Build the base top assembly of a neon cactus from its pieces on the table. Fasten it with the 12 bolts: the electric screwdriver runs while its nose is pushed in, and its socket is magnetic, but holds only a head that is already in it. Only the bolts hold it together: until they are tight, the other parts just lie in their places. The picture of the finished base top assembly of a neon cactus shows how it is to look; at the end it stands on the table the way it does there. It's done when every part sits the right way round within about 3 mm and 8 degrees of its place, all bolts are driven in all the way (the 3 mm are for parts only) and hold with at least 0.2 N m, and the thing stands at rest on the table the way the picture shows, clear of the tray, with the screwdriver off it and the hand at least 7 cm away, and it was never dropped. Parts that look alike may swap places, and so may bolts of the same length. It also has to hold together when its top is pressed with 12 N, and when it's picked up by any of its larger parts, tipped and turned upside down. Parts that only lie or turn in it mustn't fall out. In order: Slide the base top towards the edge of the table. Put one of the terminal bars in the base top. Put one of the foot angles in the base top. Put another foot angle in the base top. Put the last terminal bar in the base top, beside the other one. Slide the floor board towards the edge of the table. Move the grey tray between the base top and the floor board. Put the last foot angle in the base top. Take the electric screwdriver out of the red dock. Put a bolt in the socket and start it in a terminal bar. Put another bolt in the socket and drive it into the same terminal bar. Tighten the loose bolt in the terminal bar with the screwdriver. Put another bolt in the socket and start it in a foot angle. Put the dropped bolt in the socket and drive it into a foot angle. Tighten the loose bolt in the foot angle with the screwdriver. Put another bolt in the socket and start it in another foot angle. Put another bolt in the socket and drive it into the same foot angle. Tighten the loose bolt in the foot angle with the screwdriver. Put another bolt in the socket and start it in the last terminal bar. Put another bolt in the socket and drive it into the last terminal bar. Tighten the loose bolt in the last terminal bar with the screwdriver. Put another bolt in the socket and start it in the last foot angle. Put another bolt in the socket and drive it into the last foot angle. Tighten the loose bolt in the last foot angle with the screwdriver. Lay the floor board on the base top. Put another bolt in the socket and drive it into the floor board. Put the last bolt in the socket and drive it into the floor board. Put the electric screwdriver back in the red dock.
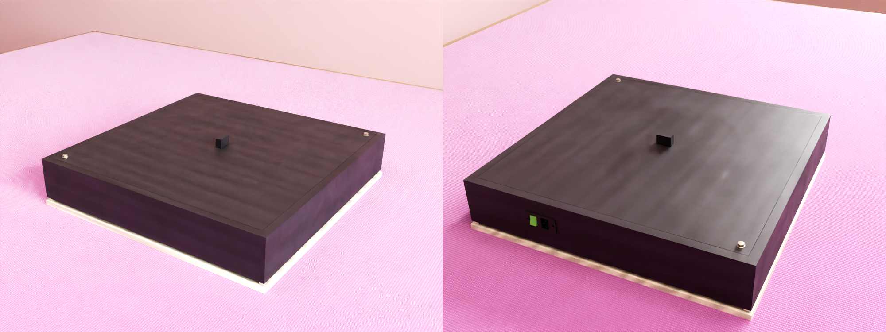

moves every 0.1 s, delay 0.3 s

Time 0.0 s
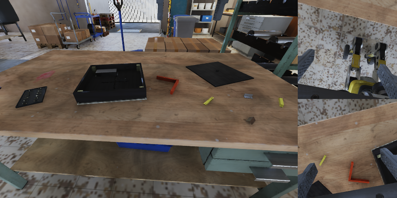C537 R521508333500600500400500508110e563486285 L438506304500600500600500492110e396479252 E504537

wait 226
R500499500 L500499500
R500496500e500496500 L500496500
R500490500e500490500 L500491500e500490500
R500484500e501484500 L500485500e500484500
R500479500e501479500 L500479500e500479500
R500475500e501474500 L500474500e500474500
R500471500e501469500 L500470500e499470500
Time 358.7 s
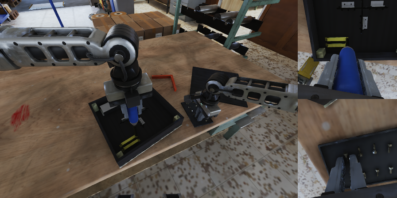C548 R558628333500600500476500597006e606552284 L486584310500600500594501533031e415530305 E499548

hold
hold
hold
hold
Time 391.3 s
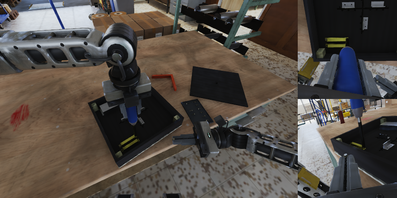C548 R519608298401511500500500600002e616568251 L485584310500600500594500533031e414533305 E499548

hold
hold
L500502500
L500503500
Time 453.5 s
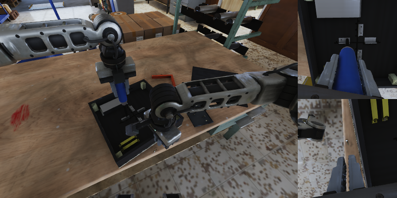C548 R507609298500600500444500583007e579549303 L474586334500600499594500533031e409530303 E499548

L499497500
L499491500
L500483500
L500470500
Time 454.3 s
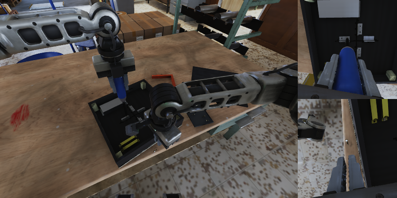C548 R507609298500600500444500583007e579549303 L474577334500600500594500533031e409525302 E499548

L501483500
L500492500
hold
hold
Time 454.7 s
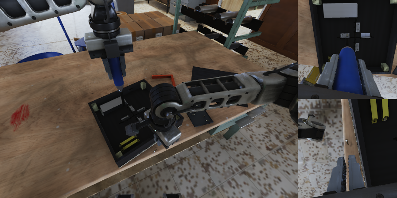C548 R507609298500600500444500583007e579549303 L474563334500600500594500533031e411519302 E499548

hold
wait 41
R500500500500499500504
R500502500
R500505500500498500500
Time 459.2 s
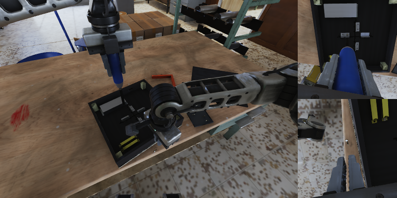C548 R507609298500600500444500583007e579549303 L474562334500600500594500533031e411519302 E499548

R499510500500496500500
R499512500500495500500
R500513500
R500513500500498500500
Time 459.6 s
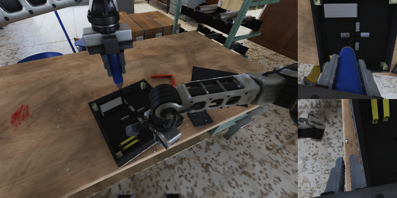C548 R507611298500600500442500582011e579550303 L474562334500600500594500533031e411519302 E499548

R500513499
R499513499
R500512500
R500511500
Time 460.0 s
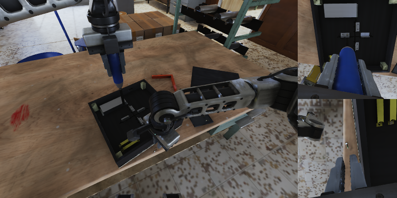C548 R507617298500600500439500579011e579553302 L474562334500600500594500533031e410519302 E499548

R500510501
R499509501
R500508500
R500507500
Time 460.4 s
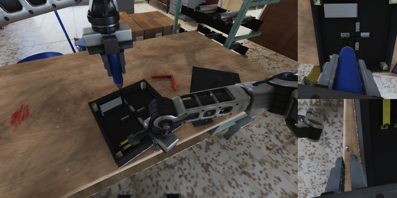C548 R507622298500600500439500579011e578555302 L474562334500600500594500533031e410519302 E499548

R500505501
hold
R500501500
hold
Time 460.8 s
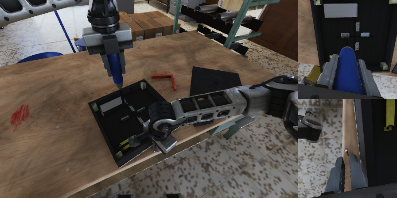C548 R507625298500600500439500579011e578556301 L474562334500600500594500533031e410519302 E499548

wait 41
R500502500e499497501
R500504500
R499505500
R499506499
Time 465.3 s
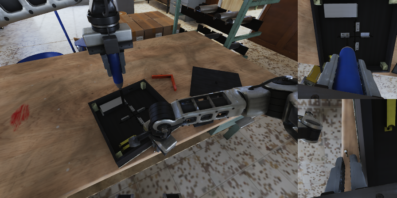C548 R507626298500600500439500579011e578556301 L474562334500600500594500533031e410519302 E499548

R500505499
R500504500
R500503500
R500502500
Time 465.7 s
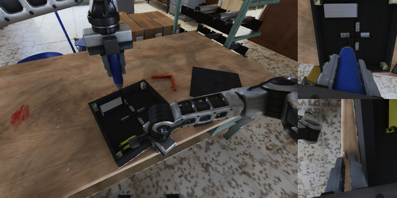C548 R507628298500600500439500579011e577557301 L474563334500600500594500533031e410519302 E499548

hold
R500501500500500500496
hold
hold
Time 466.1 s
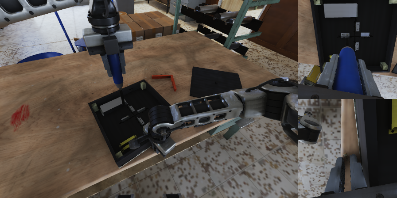C548 R507629298500600500439500579010e577558301 L474563334500600500594500533031e410519302 E499548

hold
hold
hold
hold
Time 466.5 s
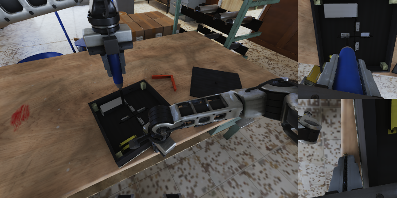C548 R507629298500600500439500579003e577558301 L474563334500600500594500533031e410519302 E499548

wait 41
R499501499
R498501498
hold
R498501498
R498501498
R498501498500500500495
hold
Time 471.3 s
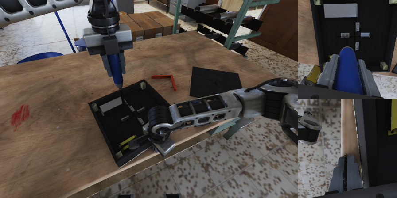C548 R506629298500600500439500579003e576558301 L474563334500600500594500533031e410519302 E499548

hold
hold
hold
hold
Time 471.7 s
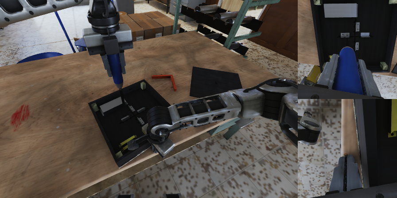C548 R506629298500600500439500579002e576558301 L474563334500600500594500533031e410519302 E499548

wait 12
R501500500
R501496500
R500491500
R499482500
R500475499
R500472499
R500471500
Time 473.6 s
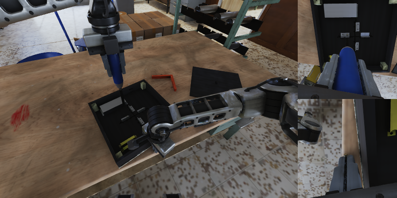C548 R506625297500600500439500579002e576556302 L474563334500600500594500533031e410519302 E499548

R500472500
R499474502500501501500
R495476507499503505500
R491478513499505510500
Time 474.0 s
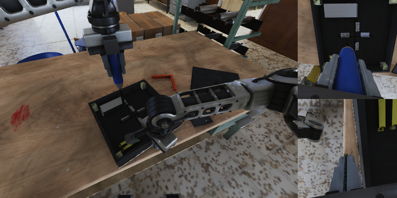C548 R506614297500600500439500579002e577550303 L474563334500600500594500533031e410519302 E499548

R491485517498508518500
R494492519497511525500
R500496520496512529500
R505498520495512530500 L501496500
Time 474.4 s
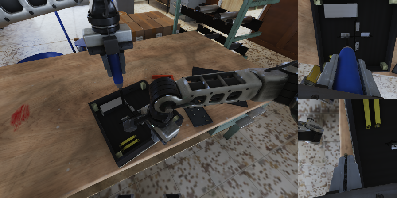C548 R503604301489599500443494582002e583548302 L474563334500600500594500533031e411519302 E499548

R507499520493511530500 L500491499
R507498520492511530500 L501485498
R507497520491511530500 L508481498
R508497520490510530500 L517480497
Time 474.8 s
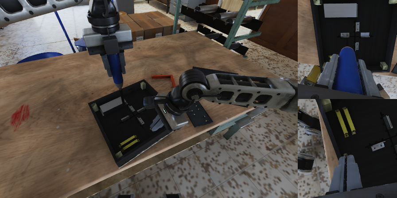C548 R504602309450586499464481591002e602554287 L474562334500600499594500534031e411519302 E499548

R509497521489508530500 L530486495
R509496521488507530500 L540493494
R508495520488505530500 L545498493
R508495519489504527500 L546499494
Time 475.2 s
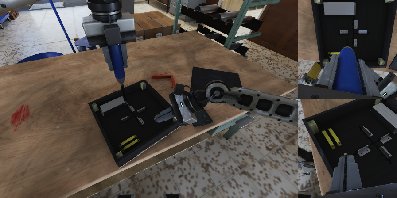C548 R508601319414552499489484598002e609562274 L481554333500600500594500534031e417515304 E499548

R506495514492503521500 L545499494
R504497508494502514500 L541499495
R501498503 L531499496501500500500
R500499501 L520499497
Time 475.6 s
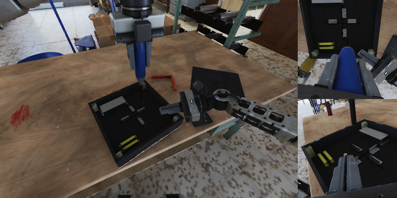C548 R511600327402519500499497600002e604574268 L498554330500600499594501534031e433513307 E499548

R499499500500500500500 L509499499
L503499500
hold
hold
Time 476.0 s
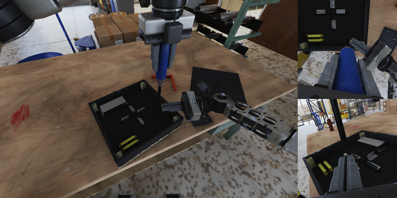C548 R512599328401510500500500600002e603576268 L510554328499600500594501533031e442512308 E499548

hold
R500500500
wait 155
R504500500500500499500
R511500500501500498500
R519502500502499492500
R526505500503499484500
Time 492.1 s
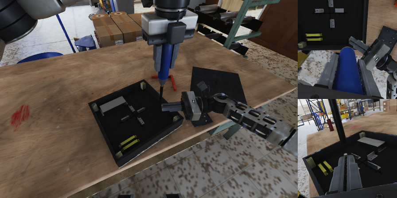C548 R512599328401511500500500600002e603576268 L510554328500600500594500533031e442512308 E499548

R529508502504499476500
R529512503505498471500
R529514503505497468500
R530514503505497468500
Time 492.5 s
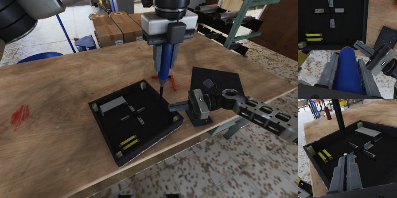C548 R522601328405532500499496600002e610567267 L510554328500600500594500533031e442512308 E499548

R531513503505496468500
R532512503504496467500
R533512504503496467500
R533512505503495468500
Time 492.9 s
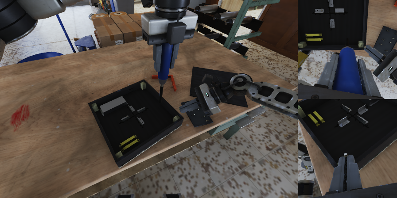C548 R537607329434575499490492599002e614556271 L510554328499600500594500533031e442512308 E499548

R533512505503495468500
R532512503503495468500
R527516502502496473500e490495515
R520523502501497481500
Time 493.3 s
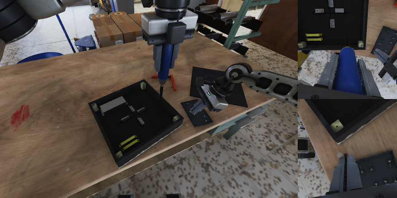C548 R549612331470595500481495598002e612550277 L510554328499600500594500533031e442512308 E499548

R512525501500498489500
R504522500
R500514500
hold
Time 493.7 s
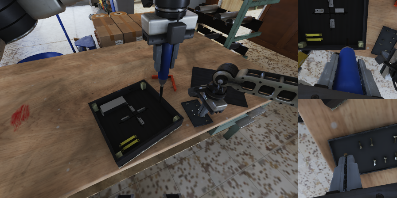C548 R558621332499600500476500597002e609550282 L510554328500600500594500533031e442512308 E499548

hold
R500500499
hold
hold
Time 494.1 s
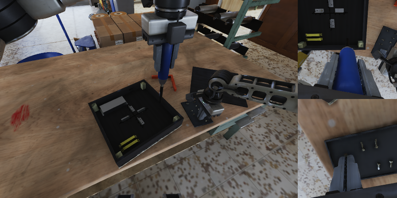C548 R558624332500600500476500597002e608552282 L510554328500600500594500533031e442512308 E499548

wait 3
R500501500
R500502501
R500504500
R500506500
R499507499
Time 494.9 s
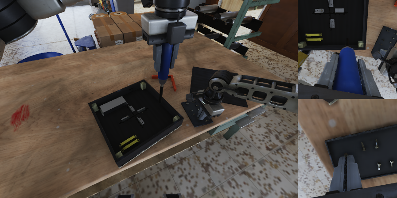C548 R558624331500600500476500597002e608552282 L510554328500600500594500533031e442512308 E499548

R499506499
R499505500
hold
R500502500
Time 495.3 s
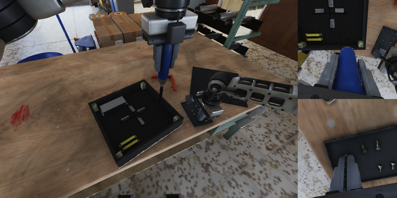C548 R558627331500600500476500597002e607553282 L510554328500600500594500533031e442512308 E499548

hold
R500502500500500500515
R500502500500500500505
hold
R501500500
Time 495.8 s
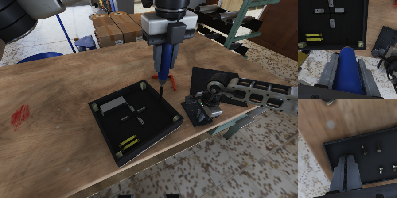C548 R558627332500600500476500597002e607553282 L510554328500600500594500533031e442512308 E499548

hold
hold
hold
hold
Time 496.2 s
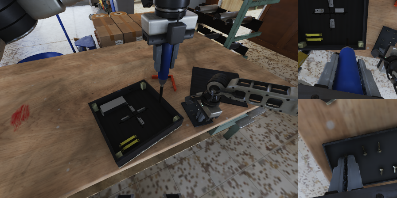C548 R558628332500600500476500597004e607554282 L510554328500600500594500533031e442512308 E499548

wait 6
R499500499
R497500499
R496500499
hold
R499500499
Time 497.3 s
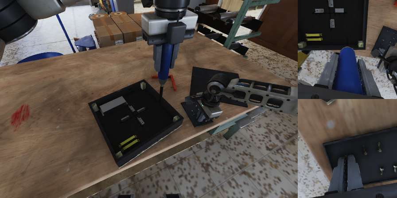C548 R558628331500600500476500597004e607554282 L510554328500600500594500533031e442512308 E499548

R499500499500500500495
hold
hold
R500494501
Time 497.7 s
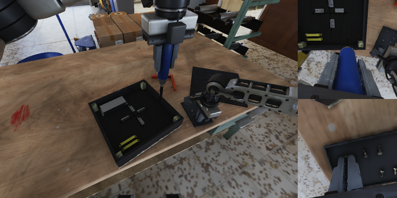C548 R557628331500600500476500597002e607554282 L510554328500600500594500533031e442512308 E499548

R499486501500500502500
R497474501500501508500
R495465500499503516500
R488465499498504524500
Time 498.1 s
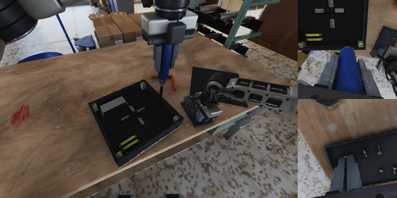C548 R557625331499600500475500597002e607553282 L510554328500600500594500533031e442512308 E499548

R480471498498505530500
R470479497497505533500
R462485496497505534500
R458489496496504534500
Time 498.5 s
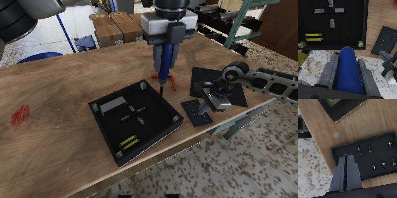C548 R550610331462592500483493598002e614549275 L510554328500600500594500533031e442512308 E499548

R457489497496504534500
R456489497496504533500
R458488497495504533500
R460488497494503533500
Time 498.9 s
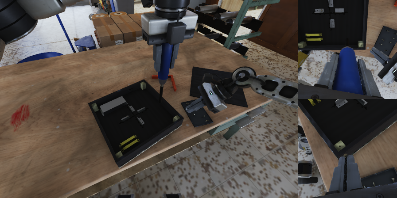C548 R535606330426568499492492599002e614556271 L510554328500600500594500533031e442512308 E499548

R462488496494502532500
R470490496496502525500e482528497
R480493497497501517500
R490496498499501509500
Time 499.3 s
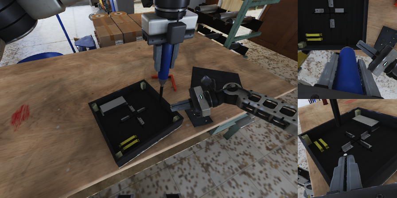C548 R517601329403526499499498600002e607570269 L510554328500600500594500533031e442512308 E499548

hold
R499499499500500500500
hold
R500500500
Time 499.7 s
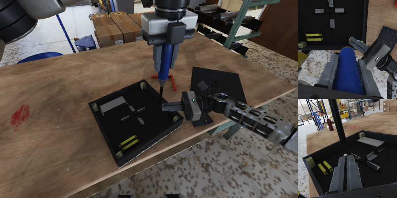C548 R512599328401510501501500600002e604575268 L510554328500600500594500533031e442512308 E499548

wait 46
L501500499
L503502499
L505504499
L506506500
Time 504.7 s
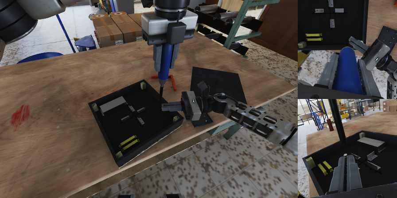C548 R512599328401510500500500600002e604575268 L510554328500600500594500533031e442513308 E499548

L506507500
L504507500
R500499500 L501506500
L500505499
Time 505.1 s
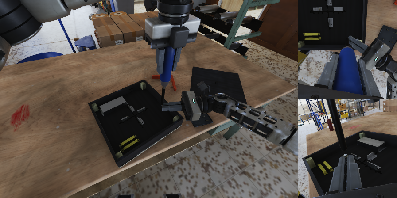C548 R512599328401510500500500600002e604575268 L513557328500600500594500534031e444514308 E499548

L500505499
L500506500
L500506500
hold
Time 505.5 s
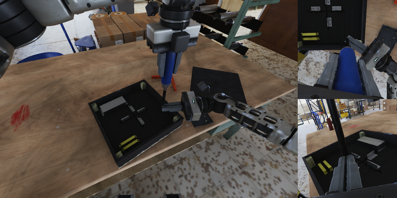C548 R512599328401511500500500600002e604575269 L513559328500600501594500534031e444515308 E499548

hold
L501501499
L500500500
L501498500
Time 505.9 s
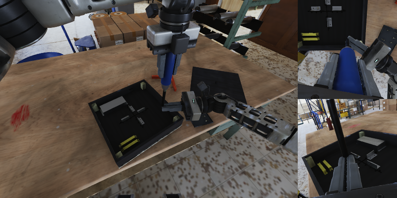C548 R512599328401511501501500600001e604575268 L513559328499600500594501534031e444515308 E499548

hold
L501500499
hold
hold
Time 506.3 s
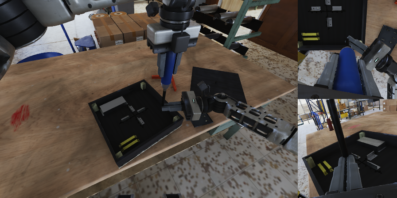C548 R512599328401511500500500600002e604575269 L513558328499600500594501534031e445515308 E499548

hold
hold
hold
hold
hold
hold
L500500500
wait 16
R500500500500500501514
R500500500500500501508
R500501500500500500500
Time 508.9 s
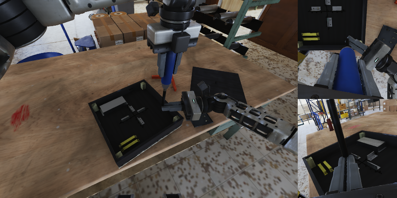C548 R512599328401511500500500600002e604575268 L513558328499600500594501533031e445515308 E499548

hold
R502500500 L500497500
R505500500 L499493500
R511501501500500497500 L494489500
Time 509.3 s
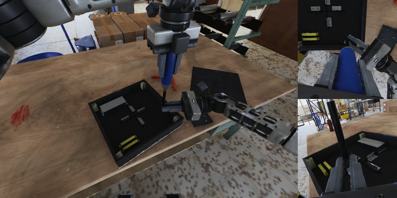C548 R512599328401510500500500600010e603575269 L513559328500600500594500533031e444515308 E499548

R518503503501500493500 L485487501
R523506506503499486500 L473489502
R526511510504498478500 L462494503
R529513513504498473500 L456498503
